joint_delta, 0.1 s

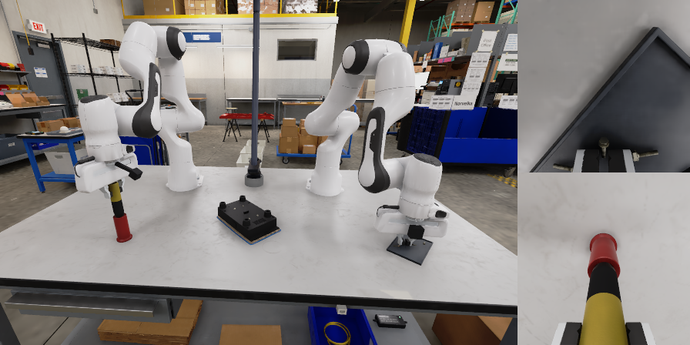R joints 23 -1 -28 146 0 34 -85, 513 -403 175, 1 0 -100, 98 -17 1, 30. L joints -18 26 -3 141 6 13 -31, 491 531 16, -1 0 -100, 8 100 0, 6. Camera 1169 94 487, -94 -6 -34, -6 100 1

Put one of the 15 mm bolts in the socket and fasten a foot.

R500500500498501509499471 L500501500499500500500494
